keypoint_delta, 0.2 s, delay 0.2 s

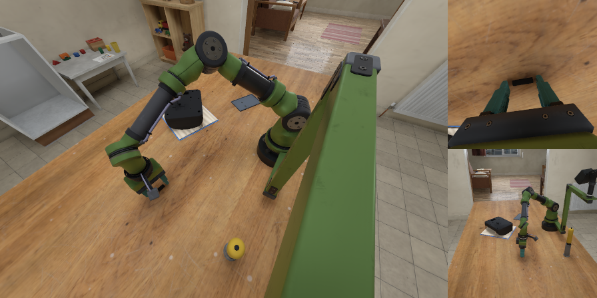R -236 507 200, -1 100 1, -65 0 -76, 56. Camera 537, 0 81 59, 100 0 0

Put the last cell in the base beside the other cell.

R501507498495500504495500504
